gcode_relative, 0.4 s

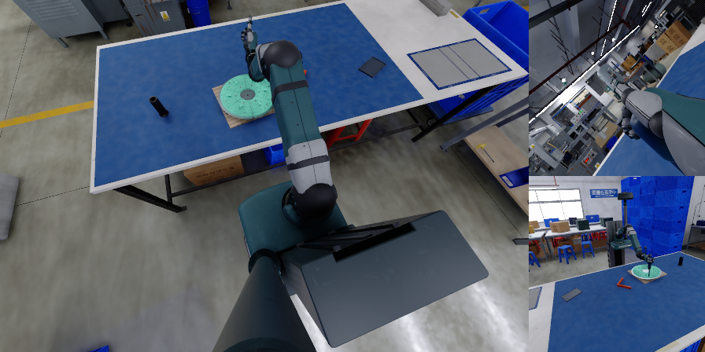R 881 -22 221, 84 55 3, 54 -84 4, 0, tips 66 95 80, 22 42 75, 5 42 77. Base. Camera -7 155 733, 34 -12 -93, -33 -95 0

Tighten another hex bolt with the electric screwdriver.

G91 G1 X-0.6 Y0.6 Z9.7
